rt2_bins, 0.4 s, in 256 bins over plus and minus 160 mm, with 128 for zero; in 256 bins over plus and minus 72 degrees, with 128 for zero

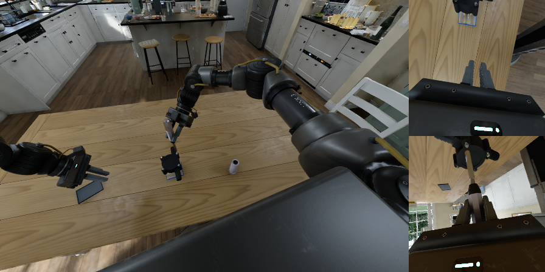R 521 -17 1017, -45 62 -64, -81 -59 0, 28. L 457 272 969, -8 -49 -87, -99 15 0, 14. Base. Camera 122 -26 1491, 59 -22 -78, -35 -94 0

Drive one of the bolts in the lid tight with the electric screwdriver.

0 128 128 120 129 129 129 255 128 128 128 128 128 128 222 128 128 128
